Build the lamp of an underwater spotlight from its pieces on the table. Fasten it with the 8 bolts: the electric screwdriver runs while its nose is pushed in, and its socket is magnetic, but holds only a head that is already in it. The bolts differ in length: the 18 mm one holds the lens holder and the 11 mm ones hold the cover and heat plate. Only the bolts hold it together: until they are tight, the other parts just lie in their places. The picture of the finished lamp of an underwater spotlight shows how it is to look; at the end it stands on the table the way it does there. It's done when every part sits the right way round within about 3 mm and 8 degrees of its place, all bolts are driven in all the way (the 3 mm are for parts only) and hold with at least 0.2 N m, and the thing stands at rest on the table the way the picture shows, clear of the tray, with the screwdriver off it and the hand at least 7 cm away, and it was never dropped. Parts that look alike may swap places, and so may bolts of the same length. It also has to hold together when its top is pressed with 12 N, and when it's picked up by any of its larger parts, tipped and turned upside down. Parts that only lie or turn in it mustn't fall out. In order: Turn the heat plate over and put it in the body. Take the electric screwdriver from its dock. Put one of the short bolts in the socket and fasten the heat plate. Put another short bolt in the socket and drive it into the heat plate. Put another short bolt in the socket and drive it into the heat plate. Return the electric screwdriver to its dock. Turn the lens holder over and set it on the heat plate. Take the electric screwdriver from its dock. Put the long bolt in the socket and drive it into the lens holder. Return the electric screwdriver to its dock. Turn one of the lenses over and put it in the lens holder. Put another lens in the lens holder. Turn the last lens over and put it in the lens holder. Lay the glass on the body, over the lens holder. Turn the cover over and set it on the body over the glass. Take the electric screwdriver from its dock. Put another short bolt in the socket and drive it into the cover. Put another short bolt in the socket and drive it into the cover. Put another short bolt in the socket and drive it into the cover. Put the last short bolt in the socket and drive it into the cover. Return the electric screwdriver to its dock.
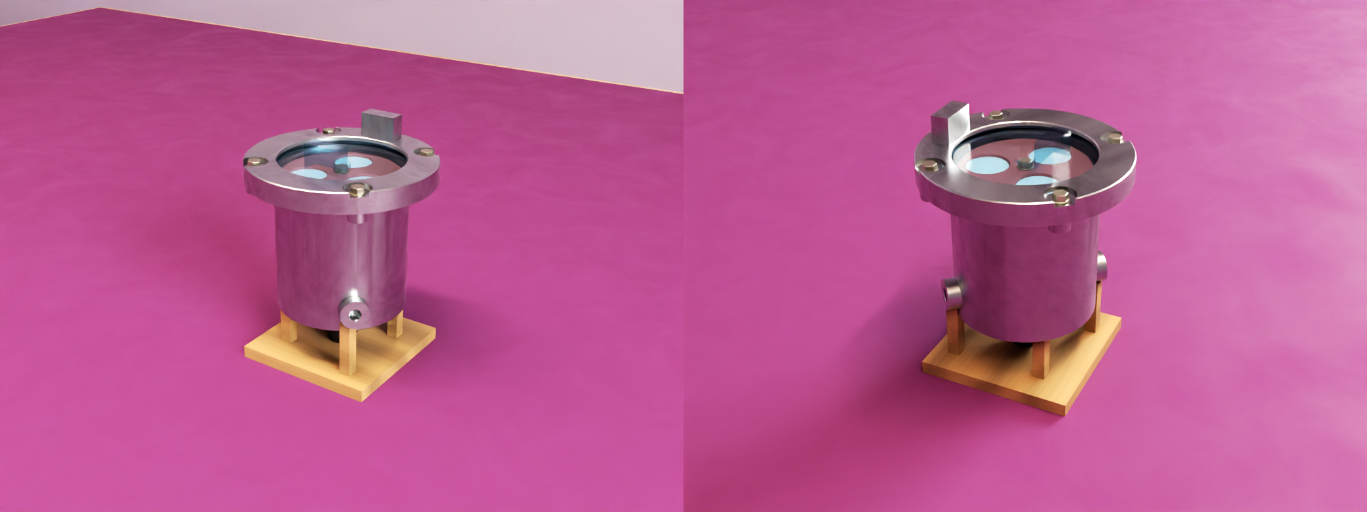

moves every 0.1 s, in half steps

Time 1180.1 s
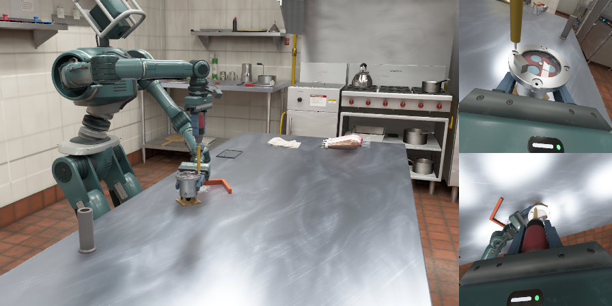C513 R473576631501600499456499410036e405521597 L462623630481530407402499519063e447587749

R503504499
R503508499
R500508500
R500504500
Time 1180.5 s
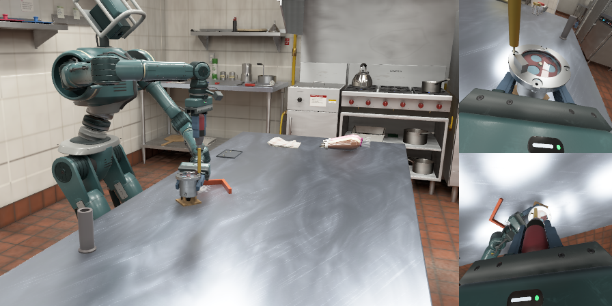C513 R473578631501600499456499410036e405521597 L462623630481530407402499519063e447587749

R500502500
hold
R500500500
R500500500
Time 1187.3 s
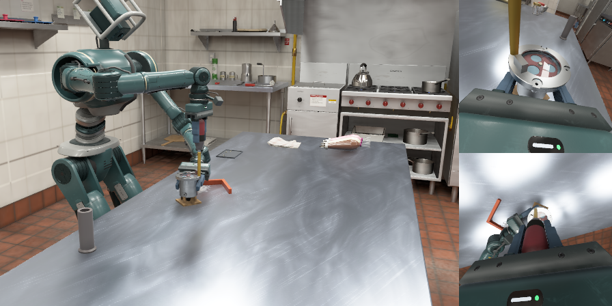C513 R473582631501600498456499410036e406533597 L462623630481530407402500519063e448588750

Le493492497
hold
hold
hold
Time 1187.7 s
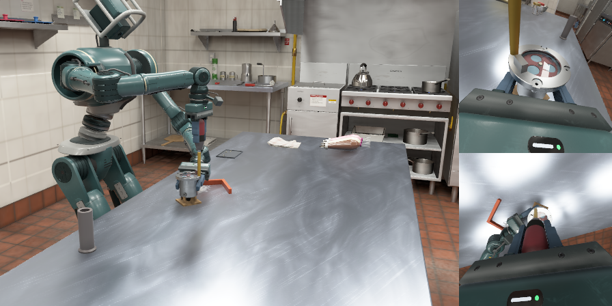C513 R473582631501600499456499410036e406534597 L462623630481530407402500519063e447587749

R500512500
R500506500 L500502500
R500498500 L498504499
R500496500
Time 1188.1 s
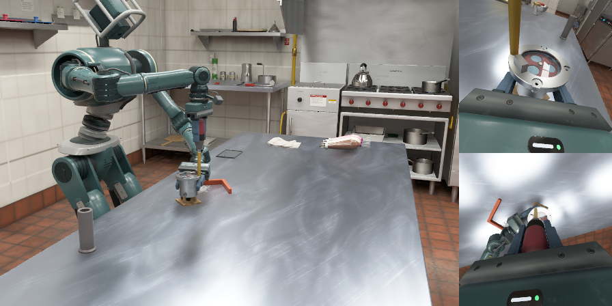C513 R473581631501600498456499410036e406534597 L462623630481530407402500519063e447587749

R500496500500498500500 L500506500
R500494500
R500492500
R500488500
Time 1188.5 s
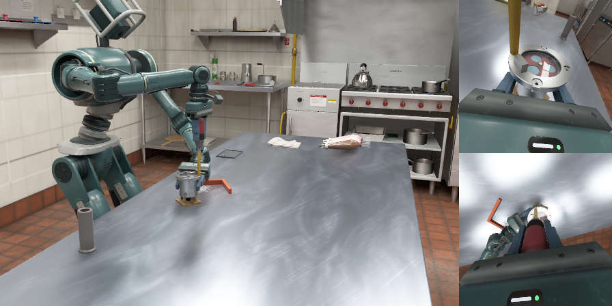C513 R473581631501600498457499410036e406534597 L462623630482530406402500519063e447588749

R500486500
hold
hold
hold
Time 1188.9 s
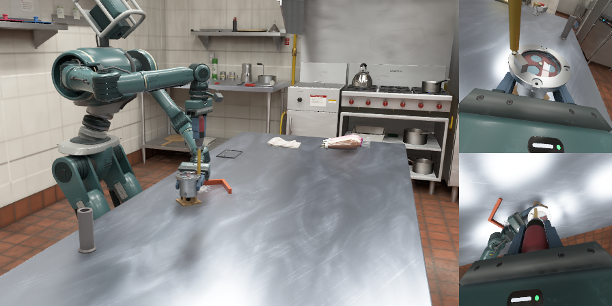C513 R473579631501600499457499410036e406533597 L462623630482530406402500519063e447588749

hold
hold
hold
hold
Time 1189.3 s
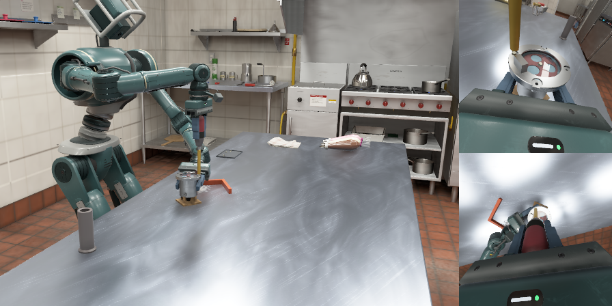C513 R473579631501600498457499410036e406533597 L462623630482530406402500519063e447588749

hold
hold
hold
hold
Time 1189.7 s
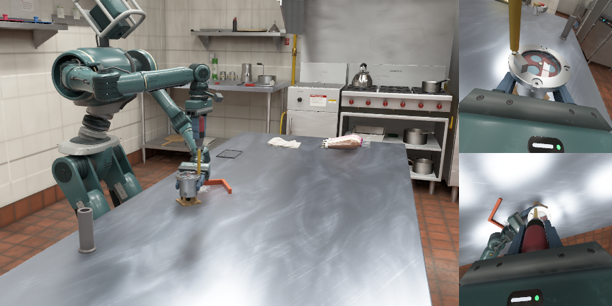C513 R473579631501600498457499410036e406533597 L462623630481530406402500519063e447588749

hold
hold
hold
hold
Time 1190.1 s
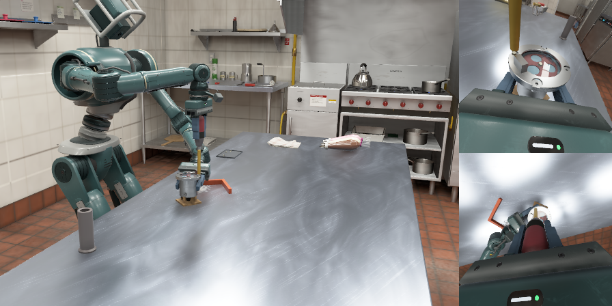C513 R473579631501600498457499410036e406533597 L462623630481530406402500519063e447588749

hold
hold
hold
hold
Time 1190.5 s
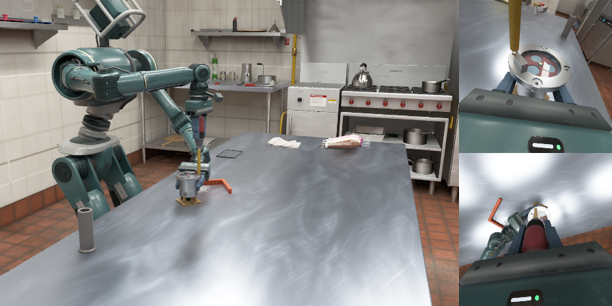C513 R473579631501600498457499410036e406533597 L462623630481530406402500519063e447588749

hold
hold
hold
hold
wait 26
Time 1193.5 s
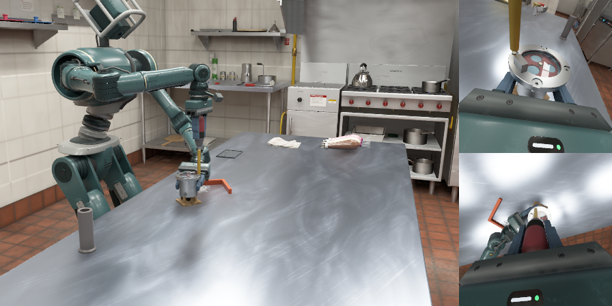C513 R473579631501600498457499410036e406533597 L462623630481530406402500519063e447588749

hold
hold
hold
hold
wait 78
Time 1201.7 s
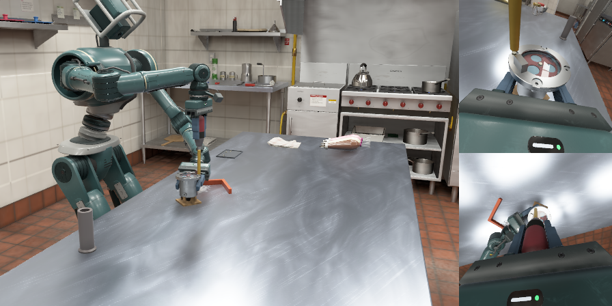C513 R473579631501600498457499410036e406533597 L462623630481530406402500519063e447588749

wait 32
R500496500 L499506502502500501521
R500482500
R499464504
R496452520 L500500500
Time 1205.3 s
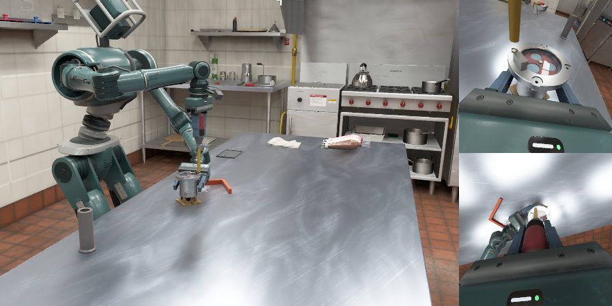C513 R473576631501600498457499410036e406532597 L462624630481531407402499519081e447588749

R493452540 L501500503
R489468565500502500500e518480514 L504494517
R485490580 L509488538e513500542
R483510581e524500520 L516480562
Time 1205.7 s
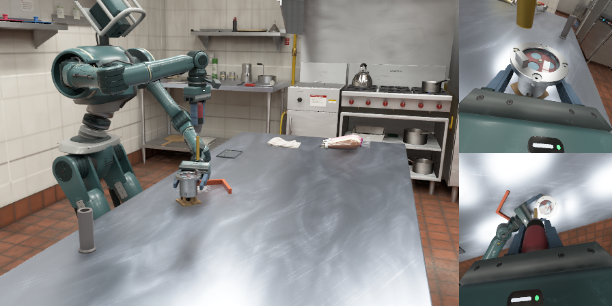C513 R471569641501600499456499410036e410528600 L462623632481531407402499519084e448587753

R486526568500500500500 L519478581501500503500e531496590
R492538542e511514511 L519474592506496511503
R496554520 L516490601516490524493e539468602
R500542504e500514500 L519492603525484536500
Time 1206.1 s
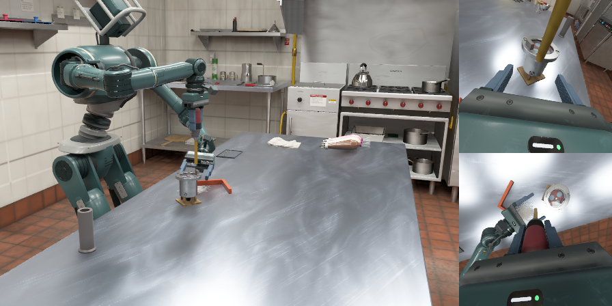C513 R469577653502600498456499410036e413532603 L467618652482534408402491515083e454582773

R499534502 L519506604530480544489
R500510500 L525498605531478547500
L522504608533474548496
L522500608532472545500
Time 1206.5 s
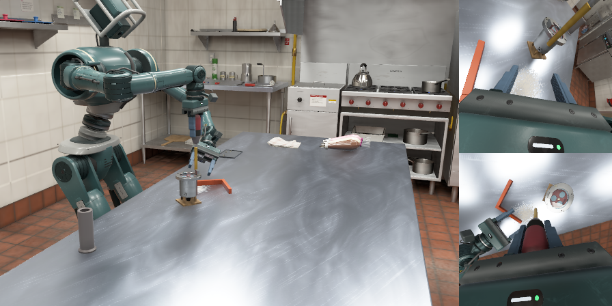C513 R469582653502600499456499410036e413534603 L471619671483547413408462498068e461569791

L522500608532470543495
L522500608532468543500
L522500608531466540495
L523500608532464539500
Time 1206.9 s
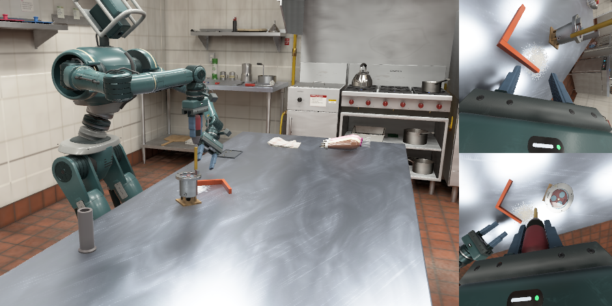C513 R469582653502600499456499410036e413534603 L476619697485562423431438463057e461556805

L525500609530464538496
L524502607531462536500
L525504605530460533495
L525504605530458533500
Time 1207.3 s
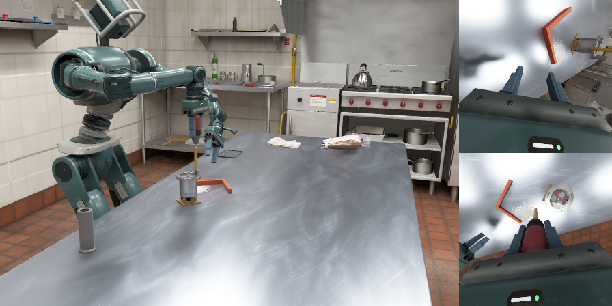C513 R469582653502600499456499410036e413534603 L481620719487574434463435434048e456547817

L524502607530456532496e475460540
L523502608529454529500
L523502608528452526495
L523502610529452525500
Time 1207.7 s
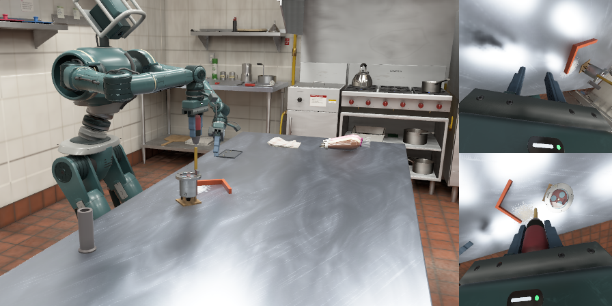C513 R469582653502600499456499410036e413534603 L486620742490584447502447415039e450540825

L523500610529452525495
L525502609528450522500
L525502609527448517496
L523502608526448515500
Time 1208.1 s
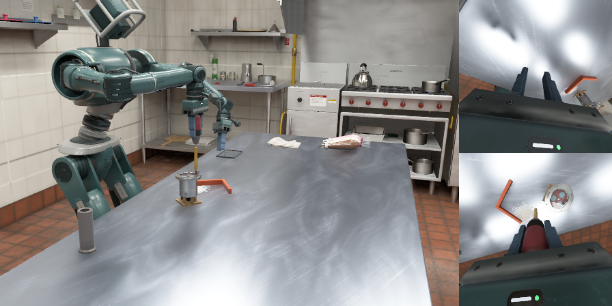C513 R469582653502600499456499410036e413534603 L490621762492591460536465413031e443536831

L525502611526446515495
L525498609525446512500
L525496611526446510496
L523496610525446508500
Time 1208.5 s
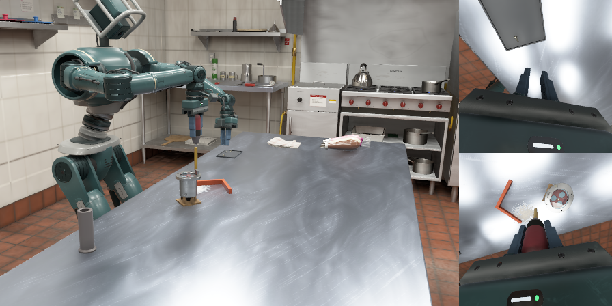C513 R469582653502600499456499410036e413534603 L496620789496597477573487433021e438535835

L522498612524444505495
L520500611525444503500
L519502603523446501500
L519512583520454499500
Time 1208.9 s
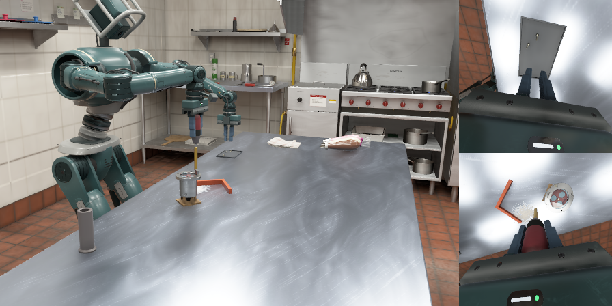C513 R469582653502600499456499410036e413534603 L500620809498600491593498462016e435534837

L514524557513468499500
L507542531507484499500
L501552513504494500503e520506487
L499548504
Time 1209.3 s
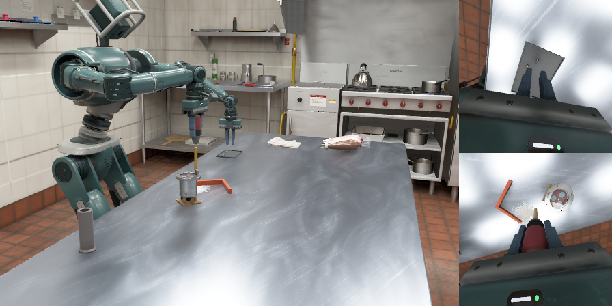C513 R469582653502600499456499410036e413533603 L502628820500600499598500482019e437535835

L500534500501500498495
L501518498
hold
hold
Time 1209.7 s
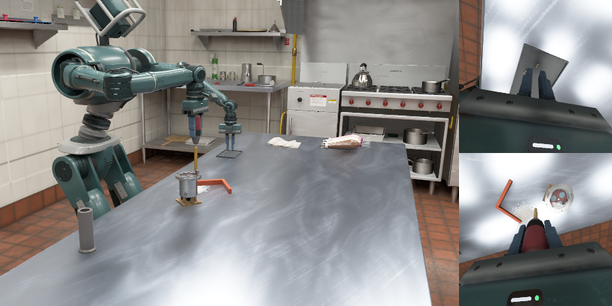C513 R469582653502600499456499410036e413533603 L502633820500600499598500482014e439536834

hold
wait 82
L499500502500500500497
L499502502500500500507
L501506503
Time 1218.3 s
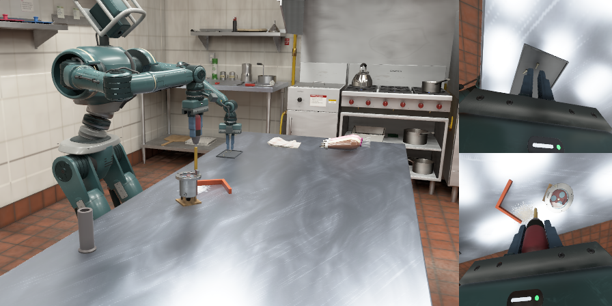C513 R469582653502600499456499410036e413533603 L502633820500600499598500482011e439536834

L501508503
L501508503
L501508503
L499508502500500500503
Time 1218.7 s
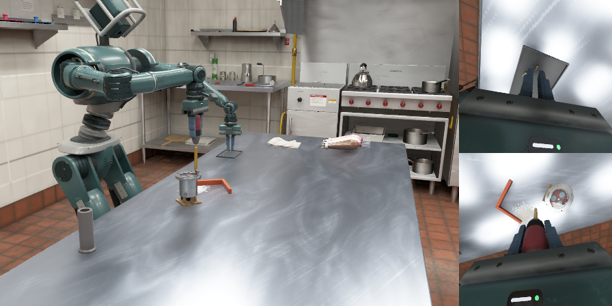C513 R469582653502600499456499410036e413533603 L502634821500600499598500482011e440537833

L499508502
L499508502500500500496
L500506500
L500506500
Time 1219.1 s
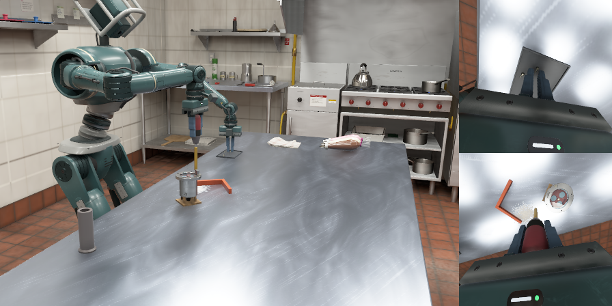C513 R469582653502600499456499410036e413533603 L502636821500600499598500482010e441538833

L500504500
L500504500
L500504500
L500504500
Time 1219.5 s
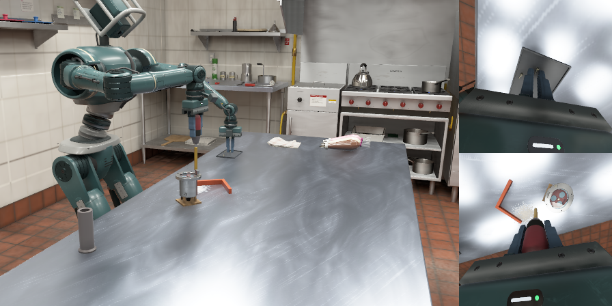C513 R469582653502600499456499410036e413533603 L502637821500600499598500482010e441538832

hold
L500504500500500500497
L500500500
hold
L502500501500500500497
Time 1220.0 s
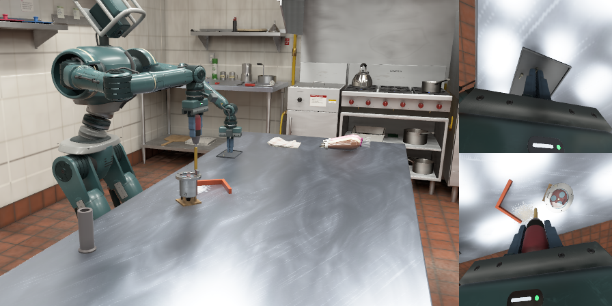C513 R469582653502600499456499410036e413533603 L502637821500600499598500482004e441538832

hold
hold
hold
hold
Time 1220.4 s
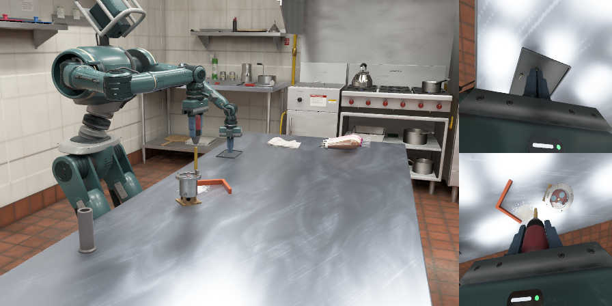C513 R469582653502600499456499410036e413533603 L502637821500600499598500482002e441538832

L500500500500500500505
hold
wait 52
L500498500
L498482499
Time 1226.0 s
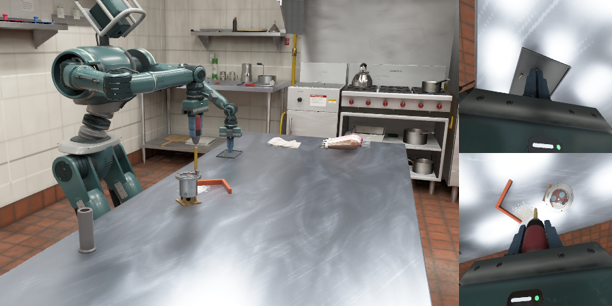C513 R469582653502600499456499410036e413533603 L502637821500600499598500482002e441538832

L499464497
L496448488497506501500
L493442474493514501500
L489456442485534500500
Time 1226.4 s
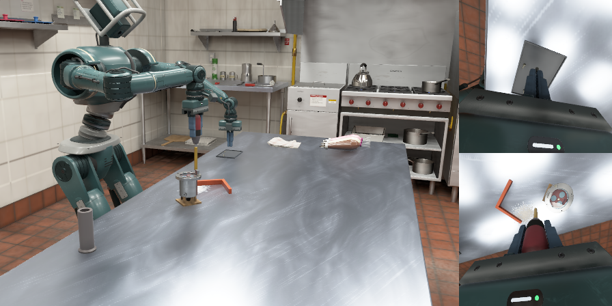C513 R469582653502600499456499410036e413533603 L502627818500600497597500477002e437535835

L483480413474552500500
L479494397470562499500
L477496390467564496500
L475498389467564491500
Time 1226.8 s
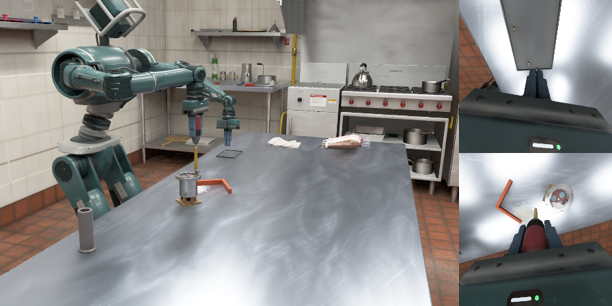C513 R469582653502600499456499410036e413533603 L498624798496598478580490441002e437535835

L474500388468562489500
L475498384467562485500
L475496384466560482500
L479496390463558479500e522510483
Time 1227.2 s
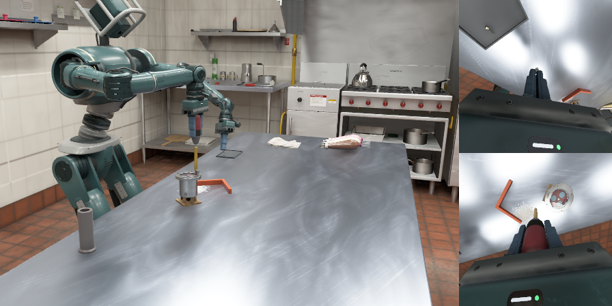C513 R469582653502600499456499410036e413533603 L493624774492591459545466417002e440537833

L480496395464556477500
L478496394464556473500
L475496391463554468500
L475494391462550465500
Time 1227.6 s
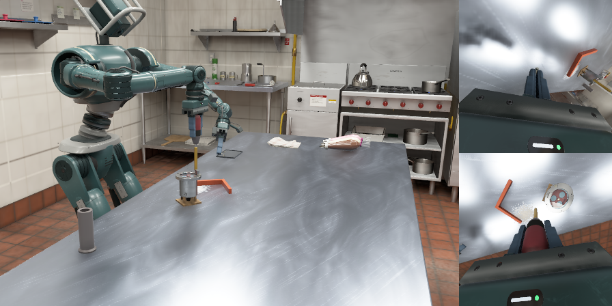C513 R469582653501600498456499410036e413533603 L488623751488579440502440420002e445542828

L474494393463548464500
L474494393462548461500e523536470
L473494395461544458500
L475494395461540457500
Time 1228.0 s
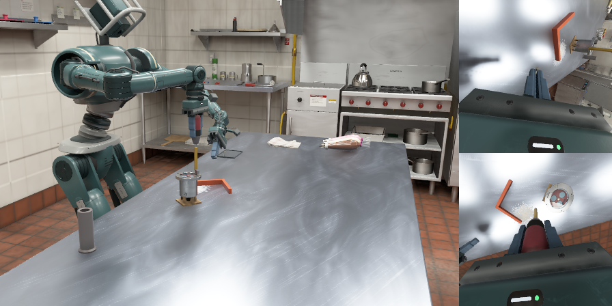C513 R469582653502600499456499410036e413533603 L483621728485564425459427446002e450550822

L476494393460538454500
L478494392461536452500
L480494395462532450500
L480492395460530449500
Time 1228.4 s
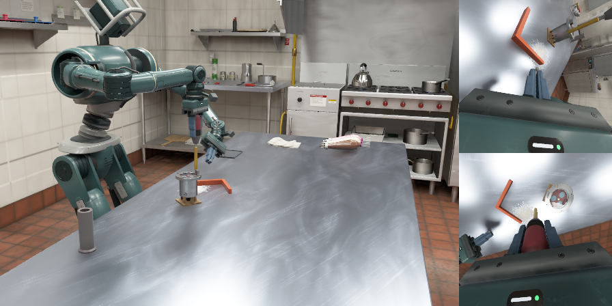C513 R469582653502600499456499410036e413533603 L478620708483548414429434477002e452563812

L480490395459526447500
L478490392459522447500
L478492394460520445500e481576423
L478494399460516445500
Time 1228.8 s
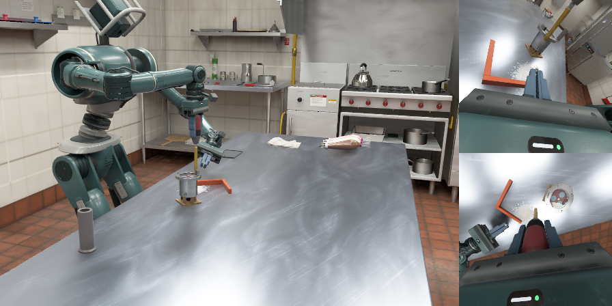C513 R469582653502600498456499410036e413533603 L473618683481526405406468510002e449580798

L480496406461512448500
L483500418474506464500
L484504427487502480500
L487508436495500491500
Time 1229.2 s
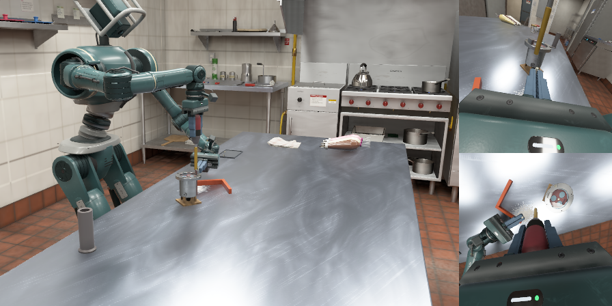C513 R469582653502600499456499410036e413533603 L469618665481512403402498519002e444591781

L487512441
L491510453
L494506467
L498504484
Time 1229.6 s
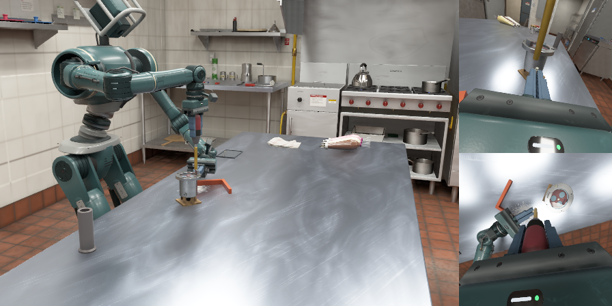C513 R469582653502600499456499410036e413533603 L467620655481511402402499519002e443592772

hold
hold
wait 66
R499500504
R496502505
